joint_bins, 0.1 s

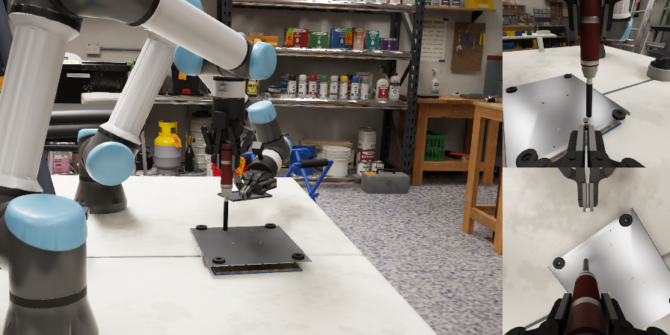R joints 45 17 92 109 90 -16, 388 96 205, 1 1 -100, 87 -49 0, 32. L joints -14 25 112 69 44 16, 451 203 102, -45 -85 -26, -88 47 0, 2. Camera 232 -1391 485, 14 97 -19, 99 -13 4

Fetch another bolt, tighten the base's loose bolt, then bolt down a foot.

128 128 128 128 128 128 66 128 128 128 128 128 128 0
